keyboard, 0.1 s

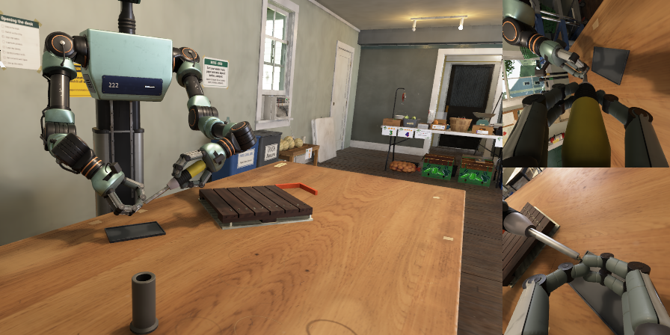R -283 329 925, 77 64 3, -32 42 -85, 0, tips 0 -4 129, 12 4 130, -12 2 130. L -186 257 987, -72 51 -48, 42 86 28, 23, tips 0 21 145, 12 -19 146, -12 -20 146. Base. Camera 1168, 1 21 98, 100 -5 0

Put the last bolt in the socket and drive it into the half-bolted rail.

L> x15
